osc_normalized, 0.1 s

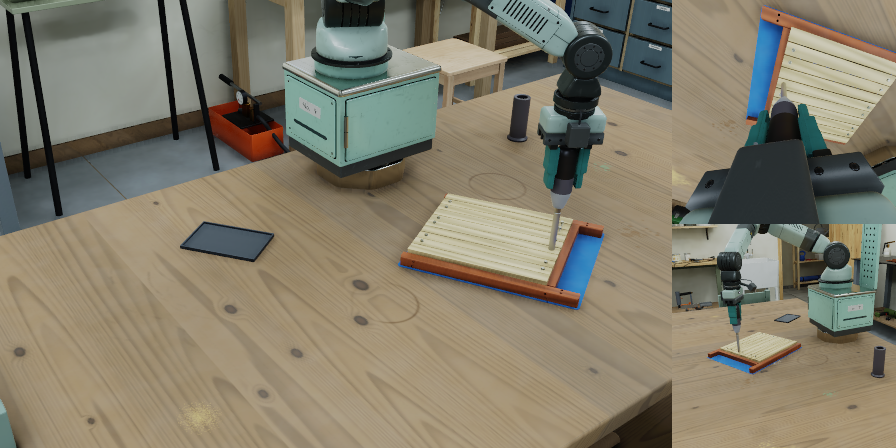R 498 46 170, -1 1 -100, -56 -83 0, 36. Camera 1258 -960 778, -71 50 -50, 58 82 0

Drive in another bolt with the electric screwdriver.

[-0.006, 0.012, 0.024, 0.000, 0.000, 0.000, 0.44]
